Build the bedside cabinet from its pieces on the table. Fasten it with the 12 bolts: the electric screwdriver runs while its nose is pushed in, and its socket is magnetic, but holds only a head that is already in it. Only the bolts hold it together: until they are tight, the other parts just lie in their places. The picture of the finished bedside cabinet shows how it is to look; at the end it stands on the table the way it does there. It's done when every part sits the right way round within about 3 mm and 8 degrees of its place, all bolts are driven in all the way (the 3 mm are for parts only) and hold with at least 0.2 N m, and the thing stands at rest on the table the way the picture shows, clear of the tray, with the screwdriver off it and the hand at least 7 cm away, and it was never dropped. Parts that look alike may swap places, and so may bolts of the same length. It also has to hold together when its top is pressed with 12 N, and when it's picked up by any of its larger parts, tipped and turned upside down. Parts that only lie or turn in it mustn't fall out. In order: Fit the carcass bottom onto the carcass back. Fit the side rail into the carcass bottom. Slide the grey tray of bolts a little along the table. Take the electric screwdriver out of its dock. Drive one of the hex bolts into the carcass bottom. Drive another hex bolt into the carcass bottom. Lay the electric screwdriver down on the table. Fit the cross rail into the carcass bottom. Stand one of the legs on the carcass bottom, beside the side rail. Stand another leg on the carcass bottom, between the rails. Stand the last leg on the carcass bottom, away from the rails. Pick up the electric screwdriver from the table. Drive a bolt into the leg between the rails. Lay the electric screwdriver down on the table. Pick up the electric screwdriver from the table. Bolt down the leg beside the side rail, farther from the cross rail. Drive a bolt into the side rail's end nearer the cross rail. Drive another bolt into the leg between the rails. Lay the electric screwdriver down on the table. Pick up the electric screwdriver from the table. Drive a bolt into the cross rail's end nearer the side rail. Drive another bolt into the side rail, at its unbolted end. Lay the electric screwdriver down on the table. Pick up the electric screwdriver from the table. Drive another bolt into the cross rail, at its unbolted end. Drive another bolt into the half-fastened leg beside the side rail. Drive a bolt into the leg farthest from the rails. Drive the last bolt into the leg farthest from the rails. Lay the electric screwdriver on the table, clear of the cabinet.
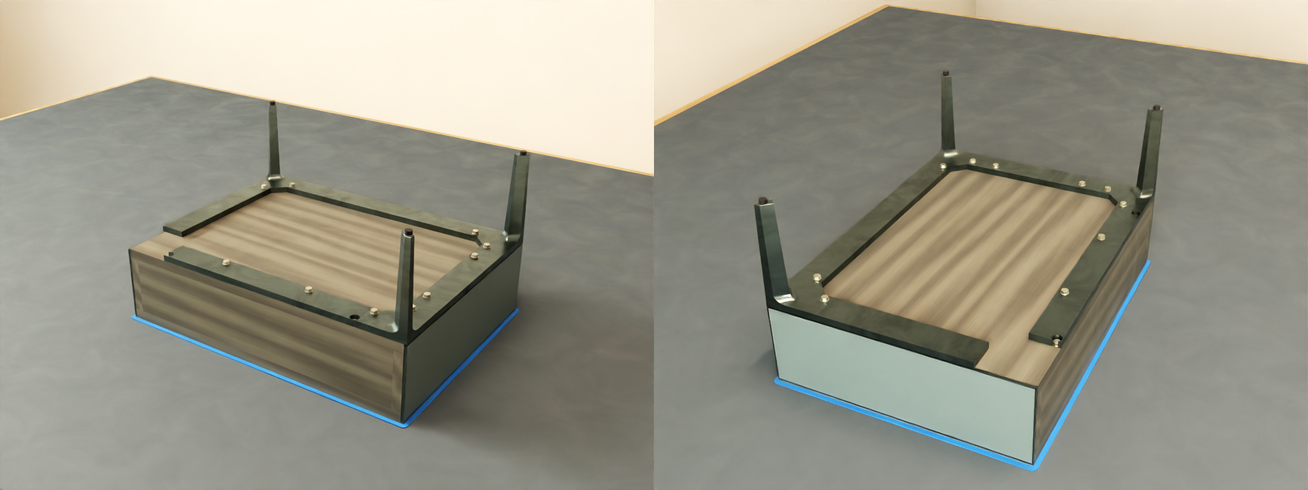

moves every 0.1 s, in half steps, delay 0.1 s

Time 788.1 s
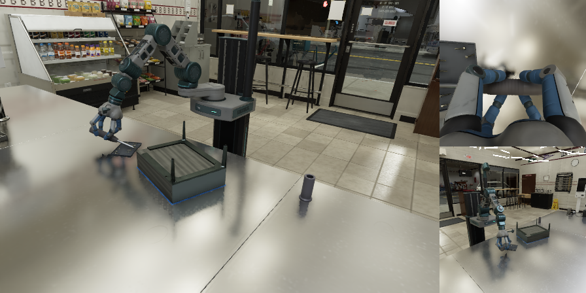C525 R370635565465592482434489574044t500468655i531500655m500531655r470500655e430524613

R500498504491496500500i466496481m504469484r530496484
R502498504485494501500i466496481m504469484r530496484
R500498504482492500500i466496481m504469484r530496484
R502498504480492501500i466496481m504469484r530496484
R499498503480494501500i466496481m504469484r530496484
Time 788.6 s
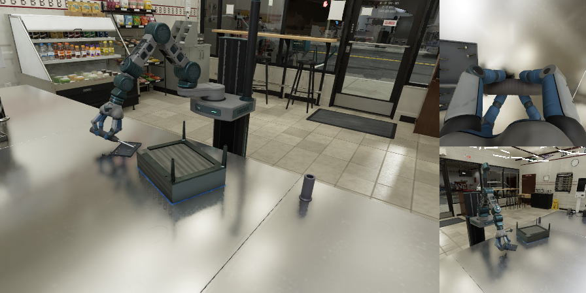C525 R370635566465589470430496572044t500468655i531500655m500531655r470500655e427522618

R501498502482494500500i466496481m504469484r530496484
R501498502488496499500i466496481m504469484r530496484
R501498502496498500500i466496481m504469484r530496484
Ri466496481m504469484r530496484
Ri466496481m504469484r530496484
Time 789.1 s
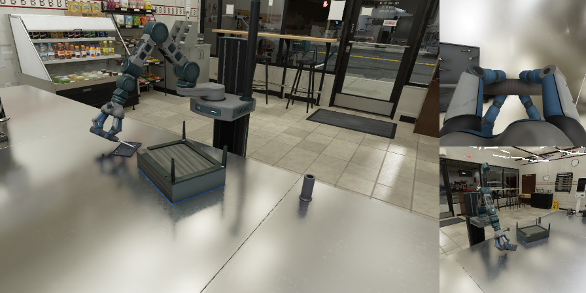C525 R370635566465585460428503569044t500468655i531500655m500531655r470500655e425522622

Ri466496481m504469484r530496484
Ri466496481m504469484r530496484
Ri466496481m504469484r530496484
Ri466496481m504469484r530496484
Ri466496481m504469484r530496484
Ri466496481m504469484r530496484
Ri466496481m504469484r530496484
Ri466496481m504469484r530496484
Ri466496481m504470484r530496484
R496496502i466496481m504470484r530496484
R493492504i466496481m504470484r530496484
R489488505499500498500i466496481m504470484r530496484
R489484505i466496481m504470484r530496484
R486484507500500496500i466496481m504470484r530496484e494498519
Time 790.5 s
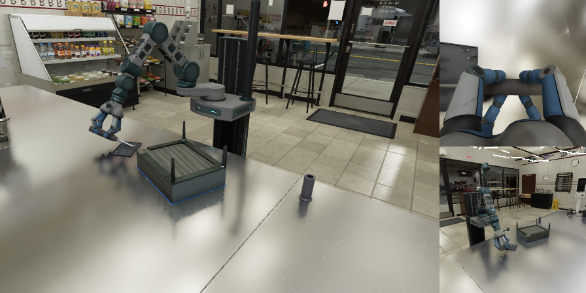C525 R369633566466585460428504569044t500468655i531500655m500531655r470500655e425521623

R481484507i466496481m504470484r530496484
R479486508500500496500i466496481m504470484r530496484
R483490506i466496481m504470484r530496484
R487492504499500498500i466496481m504470484r530496484
R490496503499500498500i466496481m504470484r530496484
